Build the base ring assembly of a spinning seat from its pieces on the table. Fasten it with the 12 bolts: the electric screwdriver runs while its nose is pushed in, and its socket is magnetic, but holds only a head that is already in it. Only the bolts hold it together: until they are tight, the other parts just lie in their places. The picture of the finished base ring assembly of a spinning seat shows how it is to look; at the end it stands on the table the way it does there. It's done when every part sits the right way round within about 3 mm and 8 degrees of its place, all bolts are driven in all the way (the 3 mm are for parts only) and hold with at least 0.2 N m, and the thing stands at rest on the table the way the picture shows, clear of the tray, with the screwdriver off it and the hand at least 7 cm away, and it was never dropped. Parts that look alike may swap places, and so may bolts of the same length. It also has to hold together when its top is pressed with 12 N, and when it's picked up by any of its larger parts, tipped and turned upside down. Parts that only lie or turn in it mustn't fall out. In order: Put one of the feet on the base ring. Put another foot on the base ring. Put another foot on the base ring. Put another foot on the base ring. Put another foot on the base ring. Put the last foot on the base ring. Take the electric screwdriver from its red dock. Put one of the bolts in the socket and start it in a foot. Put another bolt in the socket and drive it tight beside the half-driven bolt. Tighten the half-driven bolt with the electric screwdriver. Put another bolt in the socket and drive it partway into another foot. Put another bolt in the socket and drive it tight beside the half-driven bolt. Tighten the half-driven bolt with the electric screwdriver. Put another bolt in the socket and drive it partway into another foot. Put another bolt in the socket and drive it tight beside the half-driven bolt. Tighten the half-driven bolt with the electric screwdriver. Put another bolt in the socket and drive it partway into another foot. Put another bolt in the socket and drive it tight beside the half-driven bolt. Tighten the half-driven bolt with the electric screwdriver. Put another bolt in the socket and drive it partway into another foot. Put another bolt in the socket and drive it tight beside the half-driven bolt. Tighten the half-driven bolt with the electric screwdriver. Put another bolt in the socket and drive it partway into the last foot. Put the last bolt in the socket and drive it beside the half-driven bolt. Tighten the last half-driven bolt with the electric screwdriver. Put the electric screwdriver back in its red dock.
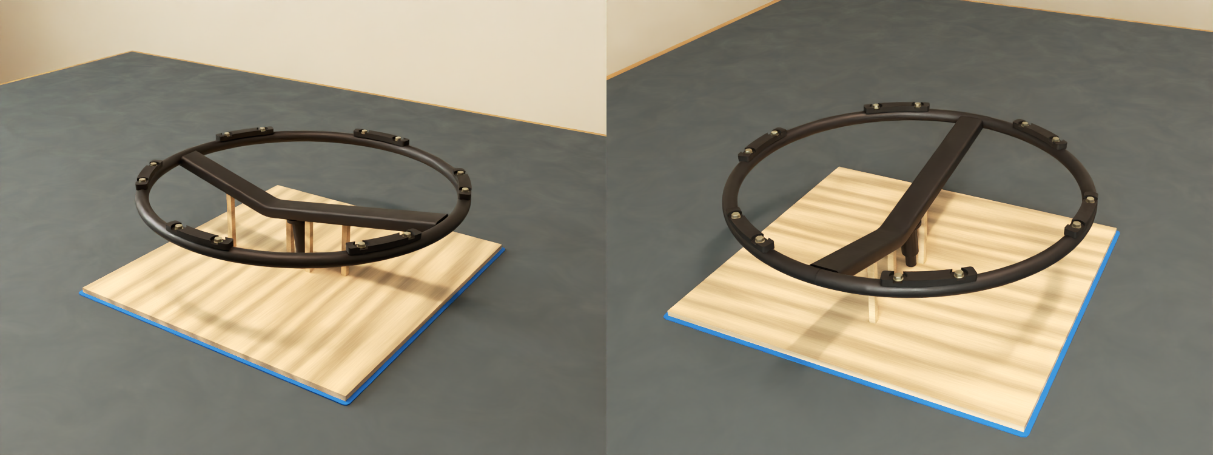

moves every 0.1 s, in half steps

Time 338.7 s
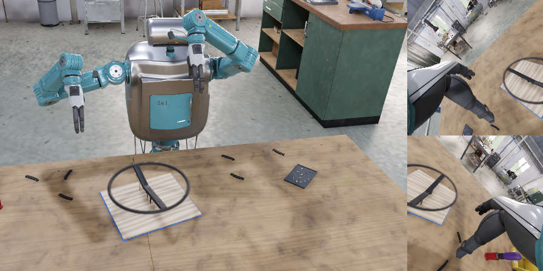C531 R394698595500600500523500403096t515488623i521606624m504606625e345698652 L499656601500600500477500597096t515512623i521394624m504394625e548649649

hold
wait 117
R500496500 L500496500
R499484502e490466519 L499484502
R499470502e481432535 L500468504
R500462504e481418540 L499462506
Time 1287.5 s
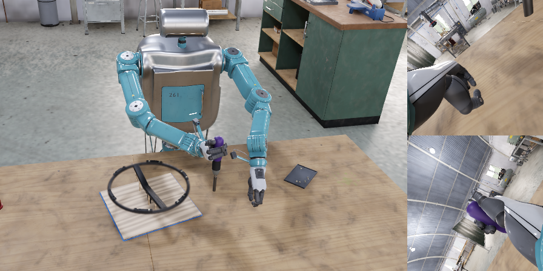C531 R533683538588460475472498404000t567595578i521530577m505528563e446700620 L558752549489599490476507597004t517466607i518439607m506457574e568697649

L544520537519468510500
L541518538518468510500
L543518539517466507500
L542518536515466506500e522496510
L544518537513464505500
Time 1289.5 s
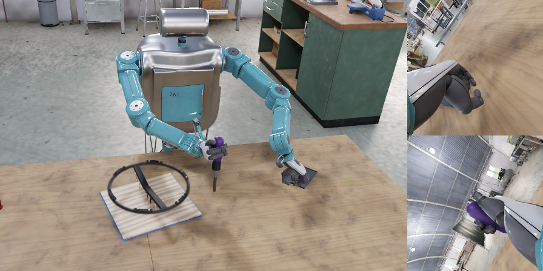C531 R533683538588460475472498404000t567595578i521530577m505528563e446700620 L604764595486599503401486495004t517466607i518439607m506457574e592699665

L538494548503464486500
L540494549503464486500
L539492550502466483500
L537492550502468483500
L531492544501470485500
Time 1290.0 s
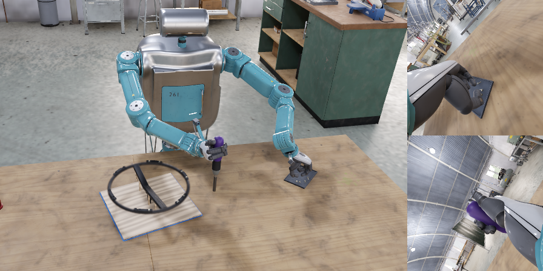C531 R533683538588460475472498404000t567595578i521530577m505528563e446700620 L615762608499600502407500464004t517466607i518439607m506457574e596699669

L527494535502476488500e511494508
L518496526500484491500
L512496516501490494500
hold
hold
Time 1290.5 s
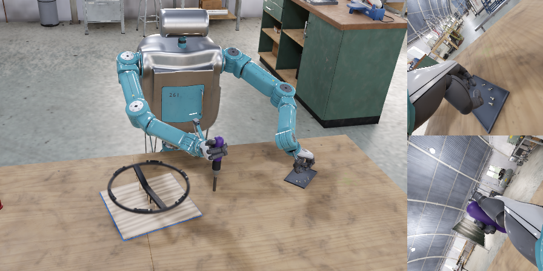C531 R533682538588460475472498404000t567595578i521530577m505528563e446701620 L620761614507600503413507451004t517466607i518439607m506457574e598699671

hold
hold
L499500502
hold
hold
L500500500
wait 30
L500502500
L504508497
L508516493
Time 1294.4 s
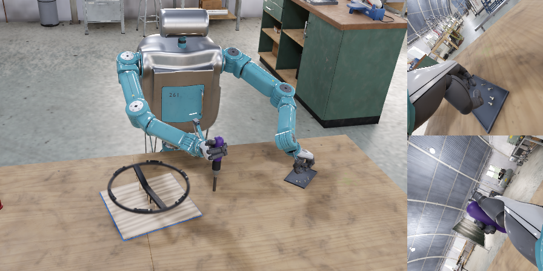C531 R533683538588460475472498404000t567595578i521530577m505528563e446701620 L620762614506600504413507451004t517466607i518439607m506457574e598699671

L512528486501502498500
L514538483
L510538485
L507530492
L502520496
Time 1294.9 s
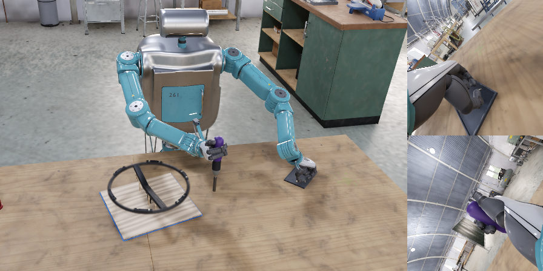C531 R533683538588460475471498404000t567595578i521530577m505528563e446701620 L623770610507600504413508452004t517466607i518439607m506457574e591703666

L503512499
L500506500
L500502500
hold
hold
